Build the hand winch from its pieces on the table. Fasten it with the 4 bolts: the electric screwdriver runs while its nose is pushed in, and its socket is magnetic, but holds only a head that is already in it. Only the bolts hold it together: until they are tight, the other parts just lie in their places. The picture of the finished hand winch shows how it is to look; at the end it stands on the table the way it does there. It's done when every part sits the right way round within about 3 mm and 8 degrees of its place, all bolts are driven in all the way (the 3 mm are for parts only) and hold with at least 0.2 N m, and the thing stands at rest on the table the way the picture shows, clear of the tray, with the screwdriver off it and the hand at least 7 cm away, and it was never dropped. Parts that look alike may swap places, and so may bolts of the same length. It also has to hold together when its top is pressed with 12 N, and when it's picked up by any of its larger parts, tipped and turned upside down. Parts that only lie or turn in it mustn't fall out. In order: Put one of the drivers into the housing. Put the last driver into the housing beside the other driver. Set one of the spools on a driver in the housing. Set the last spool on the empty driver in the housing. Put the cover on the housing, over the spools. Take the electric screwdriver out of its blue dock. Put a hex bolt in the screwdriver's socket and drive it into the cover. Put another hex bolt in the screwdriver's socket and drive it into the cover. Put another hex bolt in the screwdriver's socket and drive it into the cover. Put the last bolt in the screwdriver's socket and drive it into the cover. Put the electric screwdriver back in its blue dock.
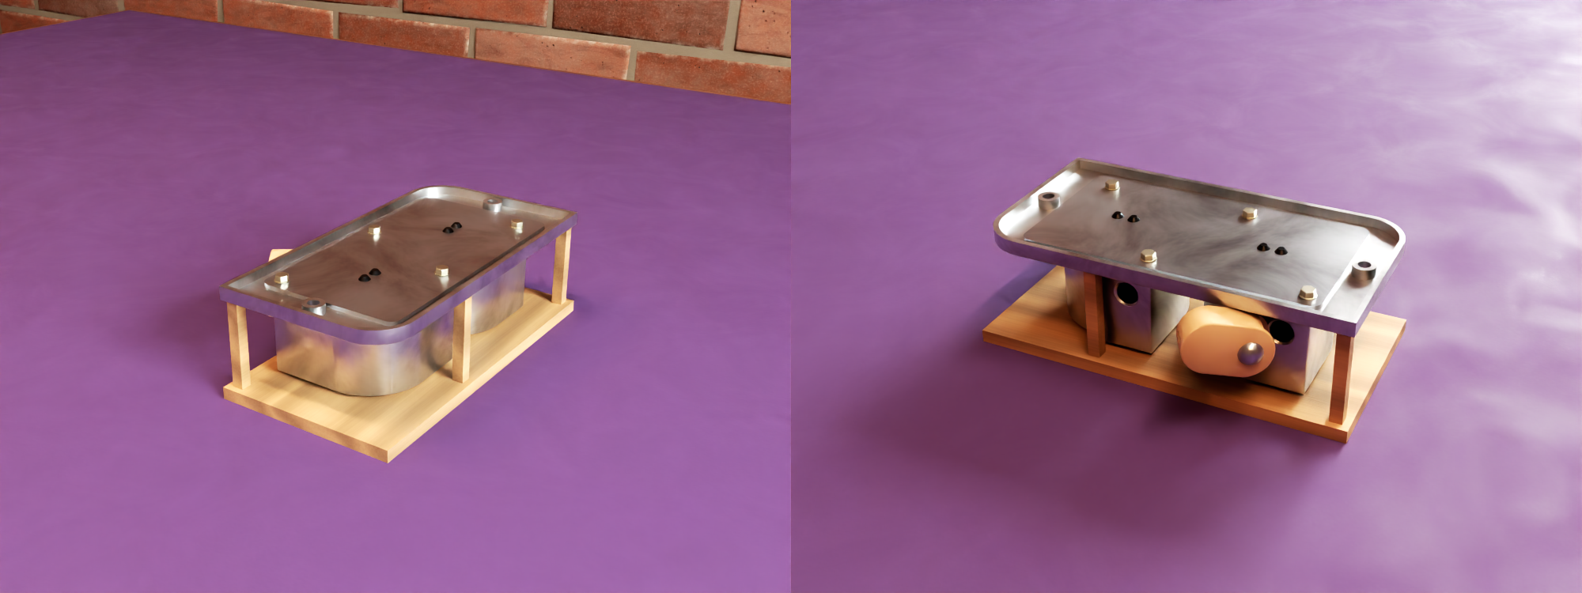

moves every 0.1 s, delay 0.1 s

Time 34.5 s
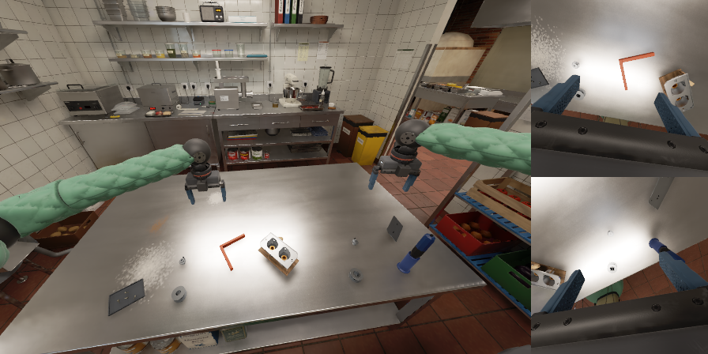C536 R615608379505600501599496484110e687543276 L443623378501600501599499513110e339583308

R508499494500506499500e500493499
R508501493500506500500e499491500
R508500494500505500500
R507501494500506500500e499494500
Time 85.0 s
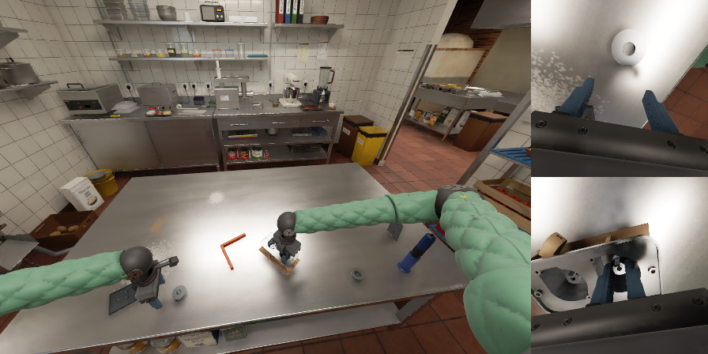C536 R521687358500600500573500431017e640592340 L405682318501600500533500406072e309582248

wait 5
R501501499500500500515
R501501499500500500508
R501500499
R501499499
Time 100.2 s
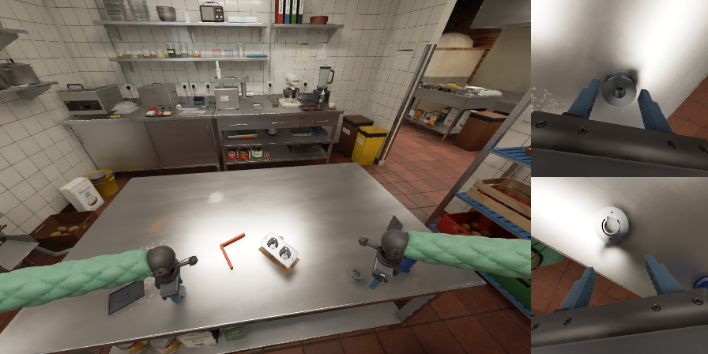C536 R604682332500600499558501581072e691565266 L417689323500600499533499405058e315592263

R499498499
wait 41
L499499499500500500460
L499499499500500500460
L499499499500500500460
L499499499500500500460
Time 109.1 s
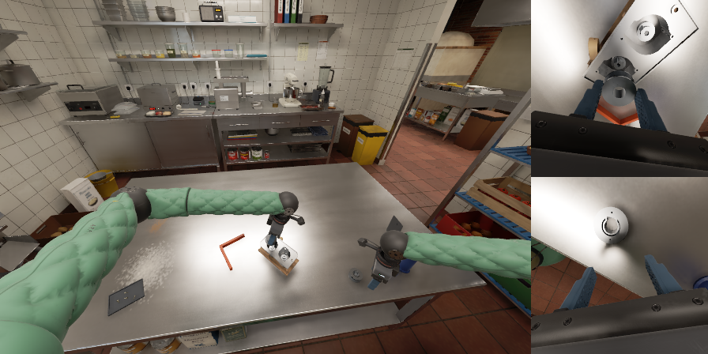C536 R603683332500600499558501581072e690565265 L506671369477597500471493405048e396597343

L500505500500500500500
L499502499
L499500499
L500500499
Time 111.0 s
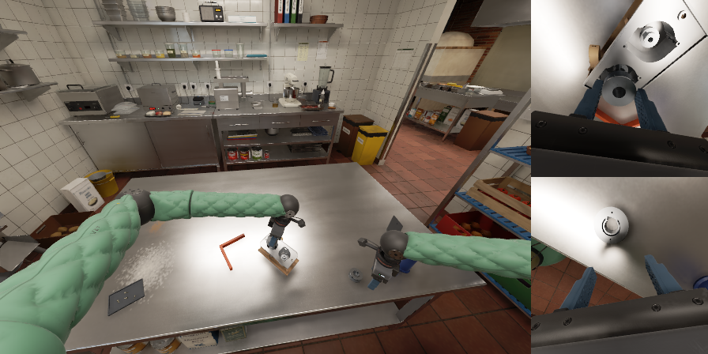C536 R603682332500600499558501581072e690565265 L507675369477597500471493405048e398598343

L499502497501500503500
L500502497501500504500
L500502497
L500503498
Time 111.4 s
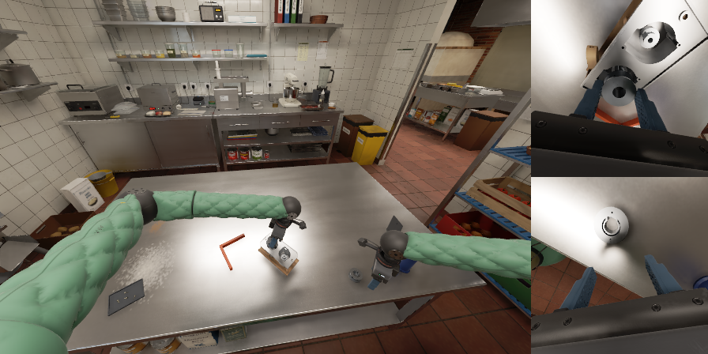C536 R603682332500600499558501581072e690565265 L507676369473596501471493405048e400598344

L499503498
L500502498
L501501499
L502500499
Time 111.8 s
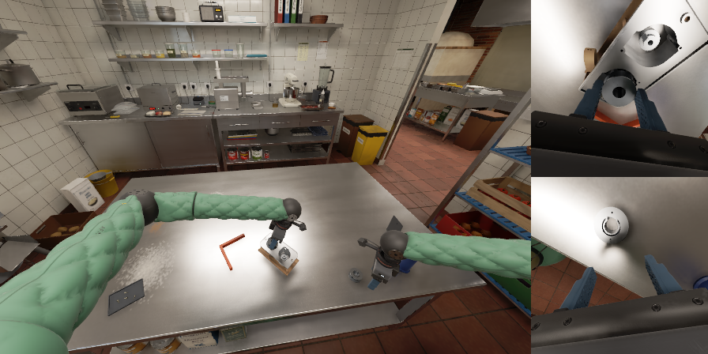C536 R603682332500600499558501581072e690565265 L507677368473596501471493405048e400599343

L502500499
hold
L499499499500500497500
L499499499500499493500
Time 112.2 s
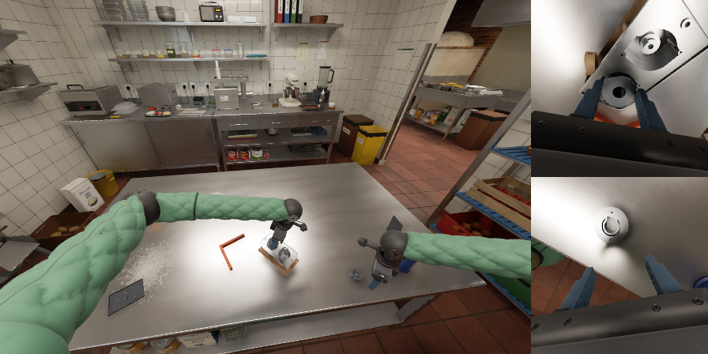C536 R603682332500600499558501581072e690565265 L508678368473596501471493405048e401600344

L498499499500499491500
L497499499500500491500
L497499499500500491500
L497500499500500491500
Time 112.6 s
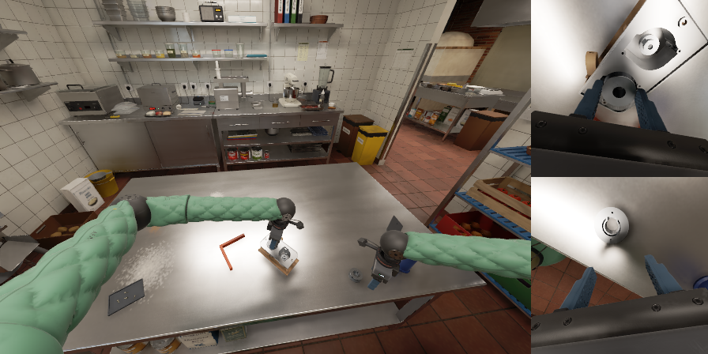C536 R603682332500600499558501581072e690565265 L508678368486599501471496404048e395602341

L498500499500500493500
L498500499500500495500
L498501499
L499502499
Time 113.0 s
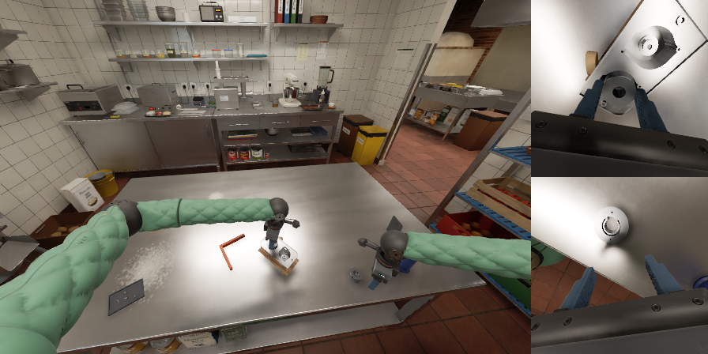C536 R603682332500600499558501581072e690565265 L507679368495600500471499404048e389605337

L499503499
L499503499500500501500
L500502498501500503500e511497506
L501501498502500505500
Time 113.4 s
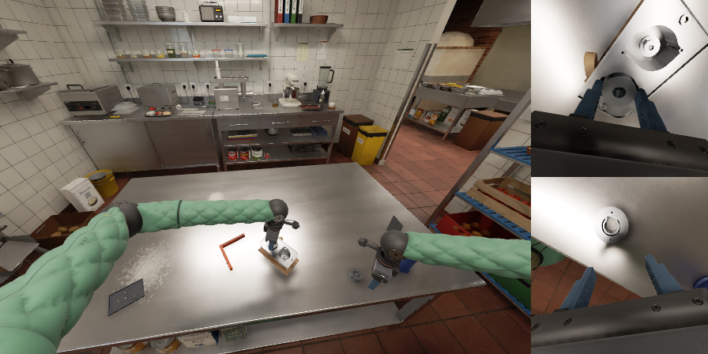C536 R603682332500600499558501581072e690565265 L507681368495600500471499404048e389606337

L501500498502500506500
L500500499501500505500
hold
hold
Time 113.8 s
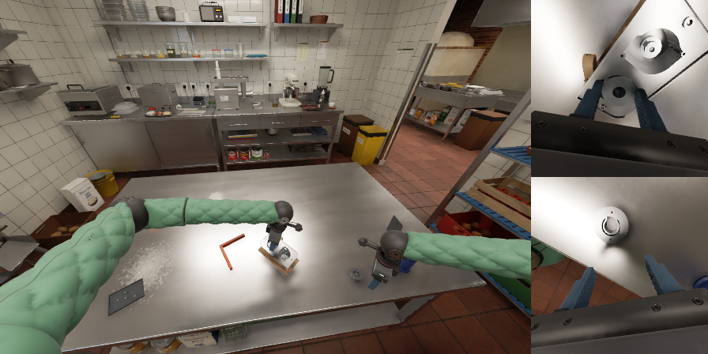C536 R603682332500600499558501581072e690565265 L508681368487599503471499404048e393603340

L499500500
hold
L498500499500500498500
L498500498499500497500
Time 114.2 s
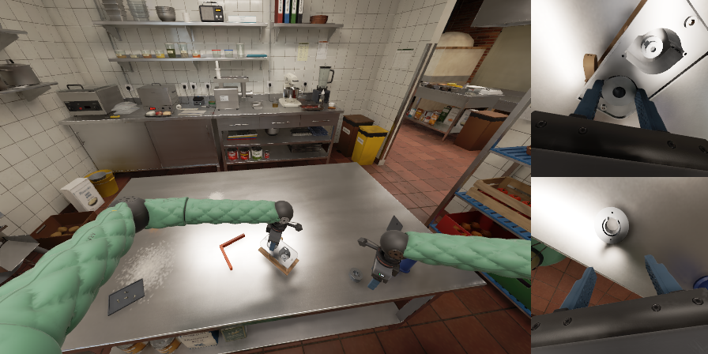C536 R603682332500600499558501581072e690565265 L508682369487599503471499404048e393603340

L497500498499500496500
L498500499499500496500
L498500499499500497500
L498500499499500497500
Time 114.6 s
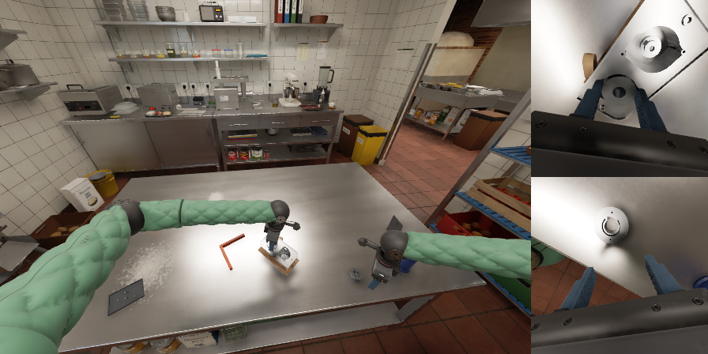C536 R603682332500600499558501581072e690565265 L507682368493600501470499404048e390605338

hold
hold
hold
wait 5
L499500499500500500514
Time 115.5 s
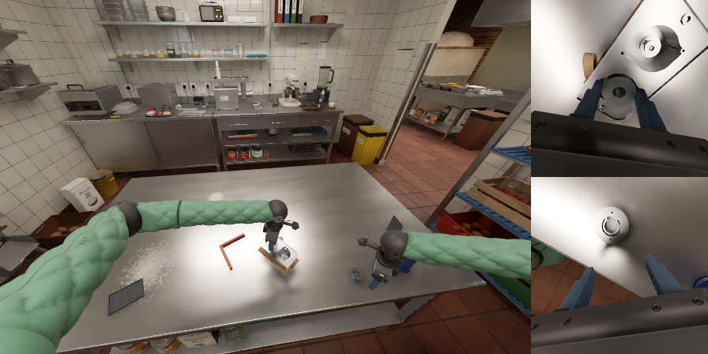C536 R603682332500600499558501581072e690565265 L507682368496600500470499405048e388605337

L499499499500500500506
hold
hold
hold
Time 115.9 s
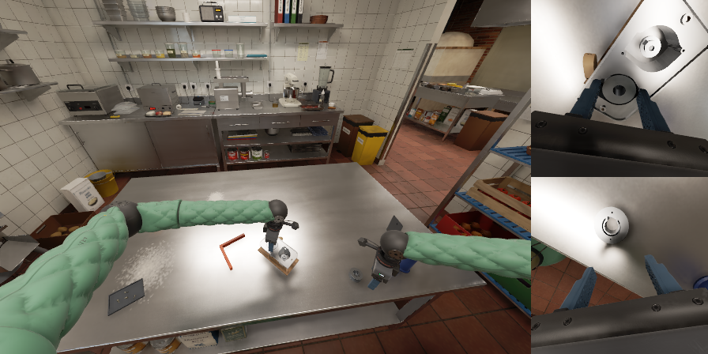C536 R603682332500600499558501581072e690565265 L507682368496600500470499404054e388605337

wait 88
R498499500500499500497 L499498499
R497499501500497500500 L500496499
R492500505501491500504 L500488499
R484502510501482500500 L500478499500498498500
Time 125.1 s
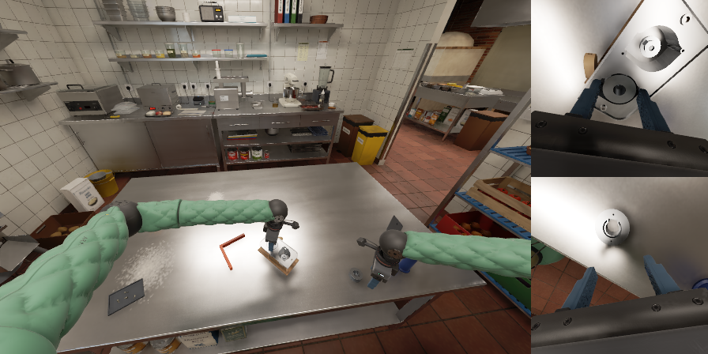C536 R602682332500600499557501582069e690565266 L507681368496600500470499404054e389605337

R480504513500477500497 L501472502499494493500
R479506514500477500500e489506537 L503471505497487486500
R483508510500482500500 L505471508494481479507
R490509506501489499500 L507470509491477474500e475521478
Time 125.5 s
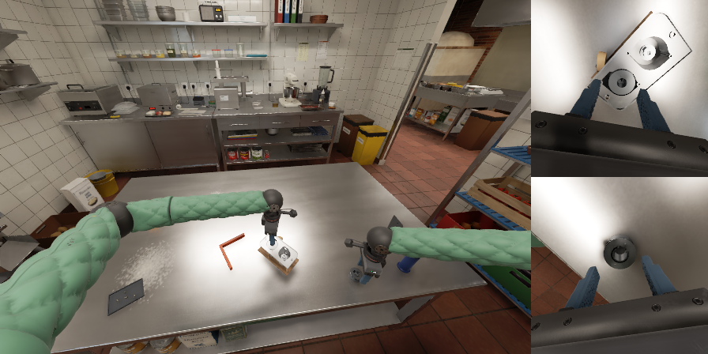C536 R595685337499600499530501596063e687567277 L508670370507600498480500402054e383604335

R495511500500495500497 L508469510489475472509
R498511499 L509469510486475472500
R499509499 L509468511483476472503
R499507500 L508467512480477472500
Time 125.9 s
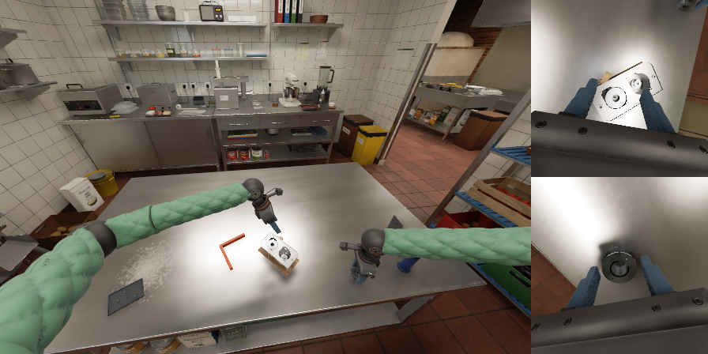C536 R593690339500600499519501598060e685568283 L513656375551586492517480403066e373614325

R499504500 L507468512478479472500
R500502499 L507467513476481471500
L506466512474485472504e508534480
R499499499 L505465511472487473500
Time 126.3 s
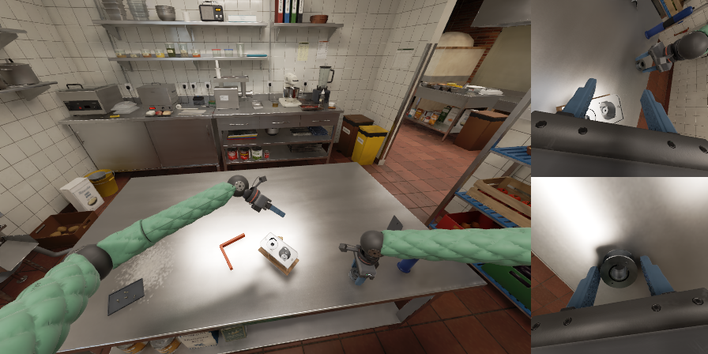C536 R593692339499600499519501598060e684569285 L516642381583554488527441424070e370628314

R499499499 L504465511471490474500
L504466511471493474500
L503467511472496474500
L502468510473498476500
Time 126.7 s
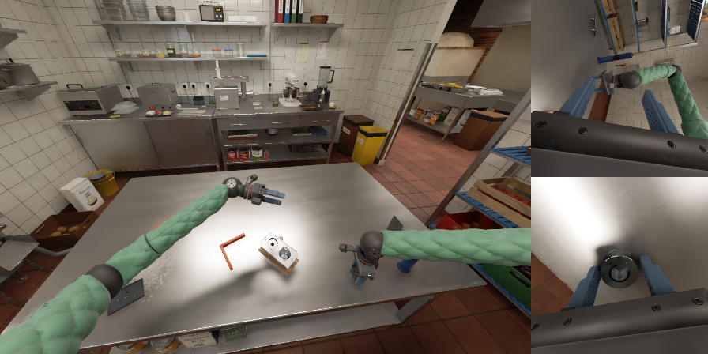C536 R593693339499600499519501598060e684569285 L518629386597518486510411456070e376642306

L502471509475500478500e532527492
L503476507479502482500
L503481505484502485500
L503484503488501489500
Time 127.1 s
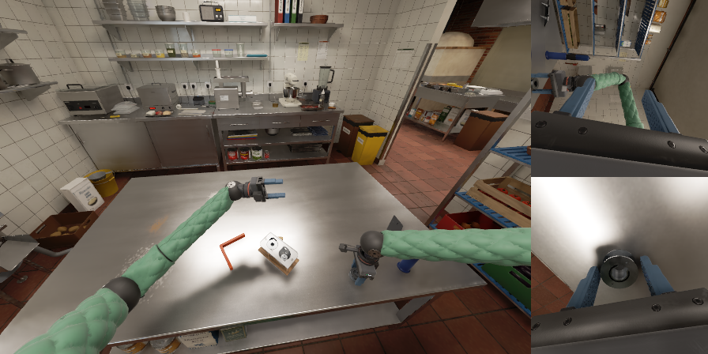C536 R593692339499600499519501598060e684569285 L519616391597479486478403494070e387653302

L503488501492501493500
L501493500
L501497499499500498500
hold
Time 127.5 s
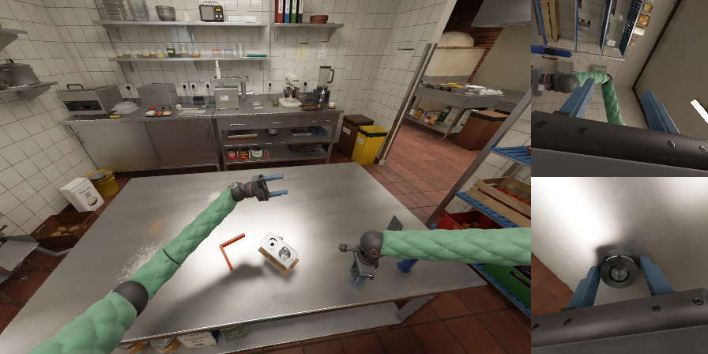C536 R593692339499600499519501598060e684569285 L520612392594470488470405503070e392657301

hold
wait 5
R499499499
R499501499
R500502499
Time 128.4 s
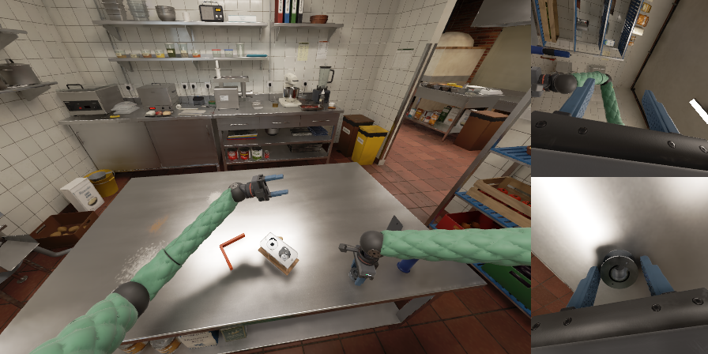C536 R593693339499600499519501598060e684569285 L520612392594469488469405504070e393657300

R500502499
R499502499
R499502499
R499498499
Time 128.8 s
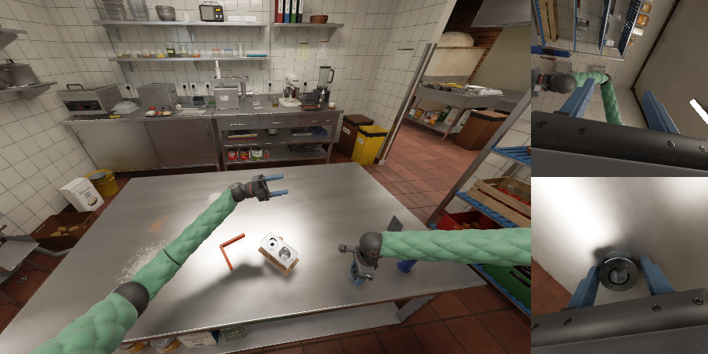C536 R593694339500600500519501598060e684570286 L520612392594469488469405504070e393657300

hold
hold
hold
hold
hold
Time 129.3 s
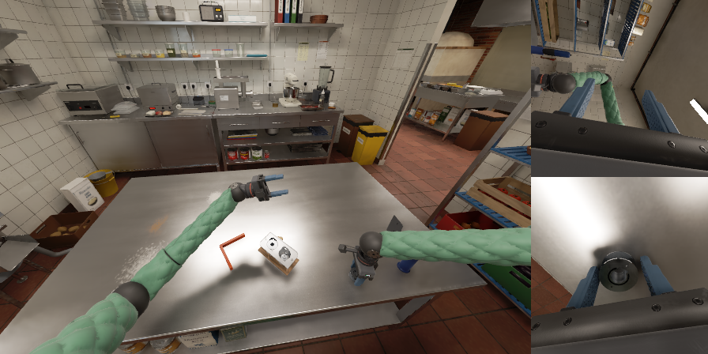C536 R593694339499600499519501598060e684570286 L520612392594469488469405504070e393657300

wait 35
R500499499500500500460
R500499499501500500460
R499498499501500499460
R499498499500500499490
R499498499500499500490
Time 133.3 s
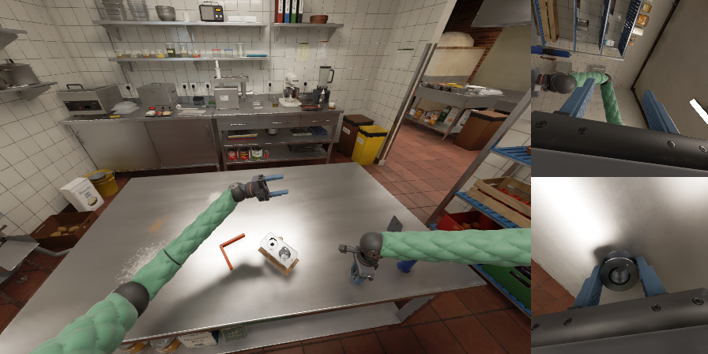C536 R593694339500600500519500598048e684570286 L520612392594469488469405504070e393657300

R499498499500500500490
R499498499500500500500
hold
hold
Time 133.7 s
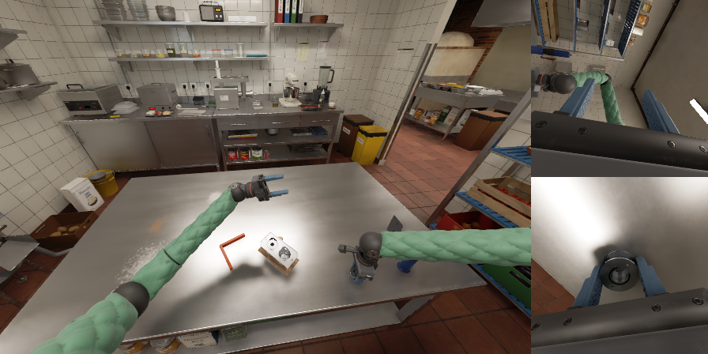C536 R593694339500600500519500598048e684570286 L520612392594469488469405504070e393657300

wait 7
R500497499
R499495499
R498488499
R498479500500500501500
R493472503501500504500
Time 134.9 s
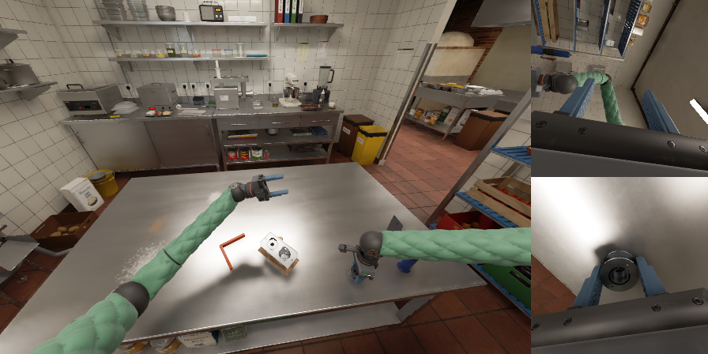C536 R592692339500600500519500598048e684569285 L520612392594469488469405504070e393657300

R485468509501500507500
R477466515501499511500
R471465521502499515500
R468464524503500517500
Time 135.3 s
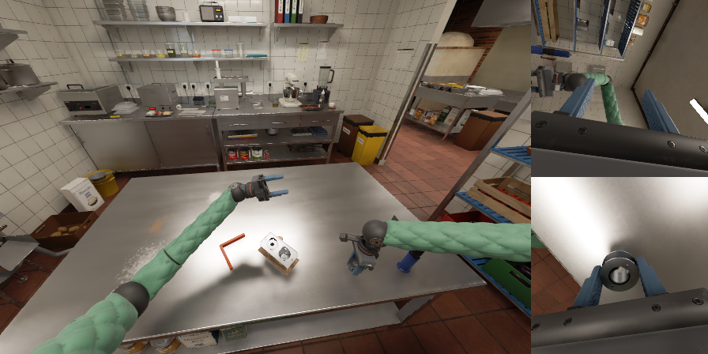C536 R587679344490599501518501598048e686567281 L520612392594469488469405503070e393657301

R468464524503500517500
R468463523503499517500
R468463523503499518500e496495511
R467462523503499518500
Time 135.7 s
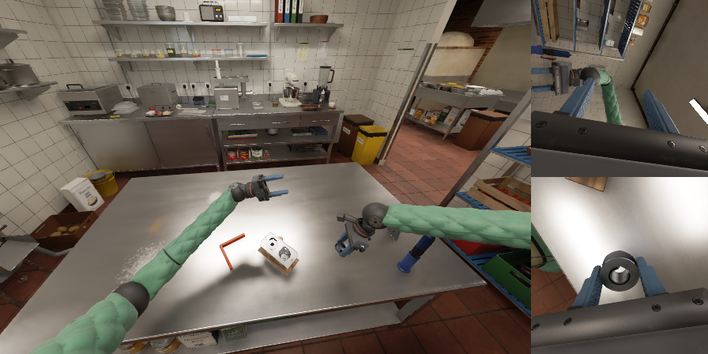C536 R573664354466594504517502598048e686565281 L520612392594469488469405504070e393657300

R467462524503499517500
R468463523503500517500
R469463524503500517500
R468462523503499517500
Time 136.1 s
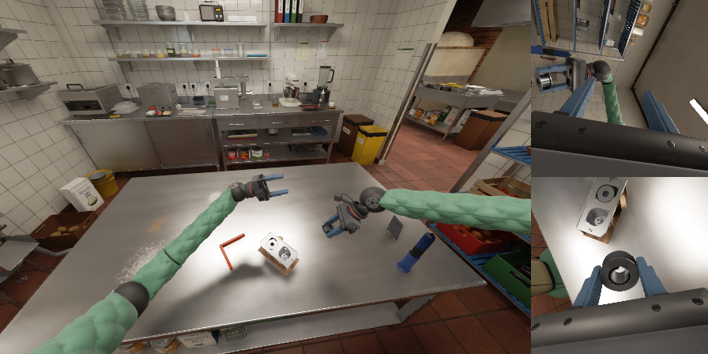C536 R560648365443582507516502599048e684563285 L520612392594469488469405504070e393657300

R468462523503499518500
R468461523503500518500e491502521
R469462522503500517500 Le505499503
R469461523503500517500e489508521
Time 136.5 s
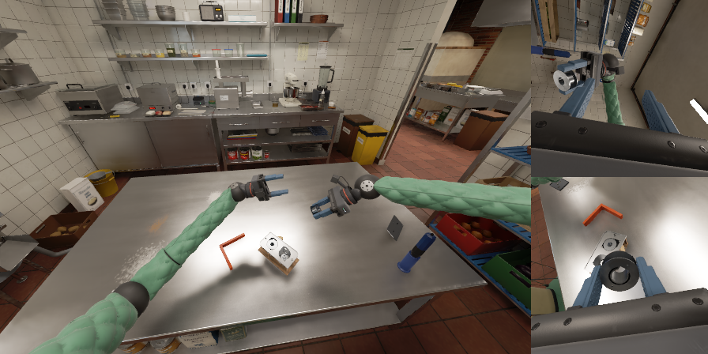C536 R546632375424564510514502599048e682562292 L520611392594469488469405503070e393657301

R470462521503500517500 Le505496502
R470465520503500517500e488519521
R472466520503500516500
R479471516503500512500
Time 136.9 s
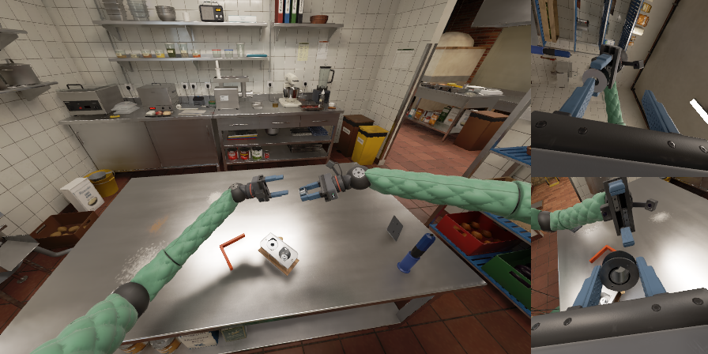C536 R535619384412546511514502599048e678568299 L520613392594469488469405504070e393658300

R487484508502500507500
R494491502501500504500
hold
R499498499
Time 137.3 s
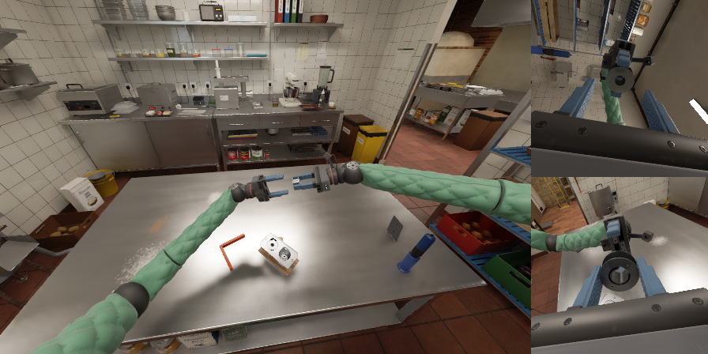C536 R528610390406531512513501599048e675572303 L520613391594469488469405504070e393657300

hold
hold
hold
hold
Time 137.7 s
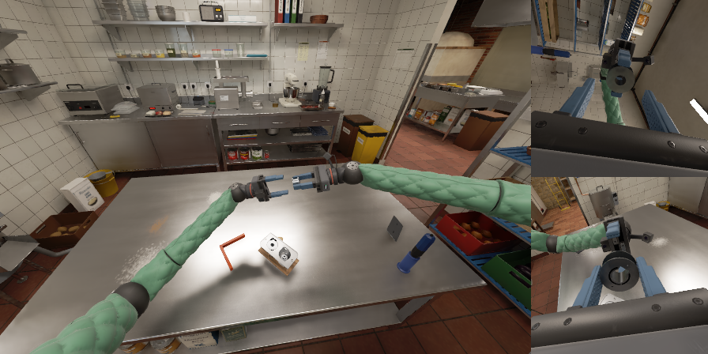C536 R527610390406531512513501599048e675572303 L520613391594469488469405504070e393657300

hold
R499498498
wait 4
L499498499500500500496
L500498498
L503497498500500500492
L506496498
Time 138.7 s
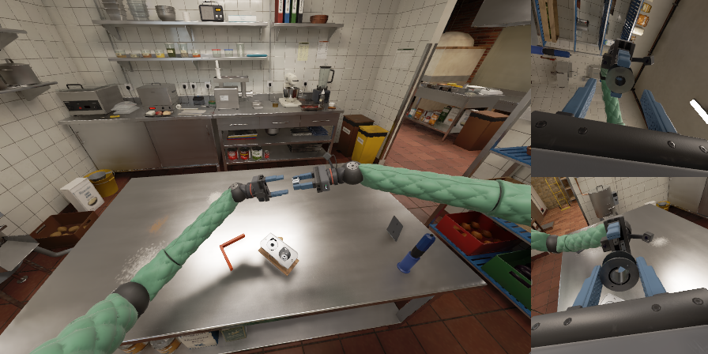C536 R527610390406531512513501599048e675572303 L521613391594469488469405504062e393657300

L509495498500500500496
L512494497
L512494497
L511494498
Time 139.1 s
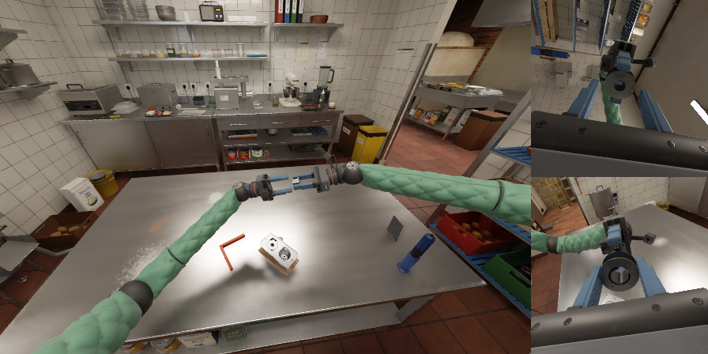C536 R527610390406531512513501599048e675572303 L525611391594469488469405504058e396657301

L508495498
L505496498
hold
L500498499
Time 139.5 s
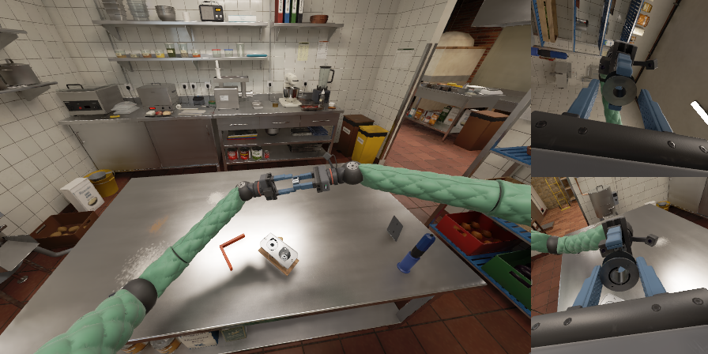C536 R527610390406531512513501599048e675572303 L529610391594469488469405504058e398657303

L500498499
hold
hold
hold
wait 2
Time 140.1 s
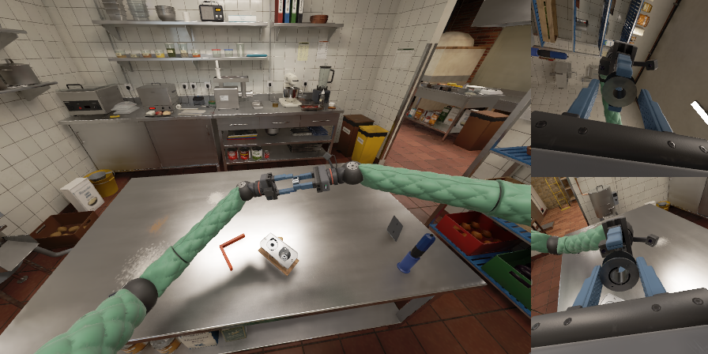C536 R527610390406531512513501599048e675572303 L529610391594469488469405504058e398657303

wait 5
L499498499500500500460
L499498499500500500460
L499499498501500500460
L499499498501500500460
L499499498500500500490
L499498499500500500490
L499498499500500500490
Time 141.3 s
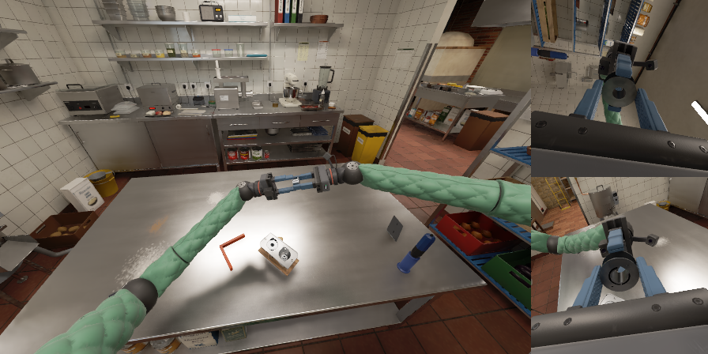C536 R527610390406531512513500599048e675572303 L529610391594469488469405504048e398657303

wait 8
R499498499500500500522
hold
hold
hold
hold
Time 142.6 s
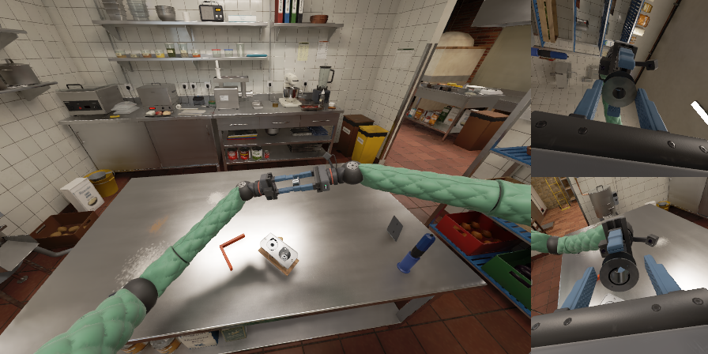C536 R527610390406531512513501599070e675572303 L529610391594469488469405504048e398657303

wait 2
R505497497
R513494496
R522491495 L499498498
R526489495
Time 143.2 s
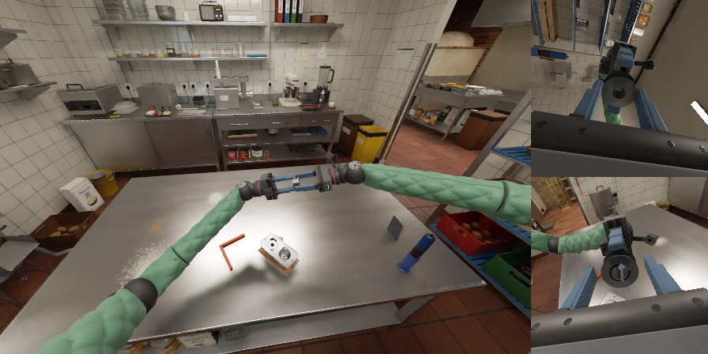C536 R530609389406531512513501599070e676572301 L529610391594469488469405504048e398657303

R523490495
R514493497
R506496499
hold
